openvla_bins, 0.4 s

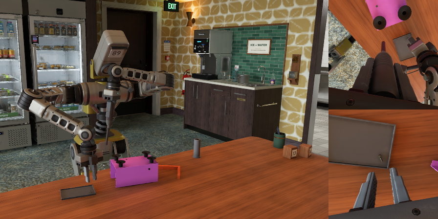R -326 307 1370, 4 98 19, 73 -15 67, 24. L -261 23 1472, -15 98 12, -19 9 -98, 32. Base. Camera 1411, 2 -98 -20

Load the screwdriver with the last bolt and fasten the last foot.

126 131 129 130 103 133 55 128 127 128 128 130 129 51 128 128 128
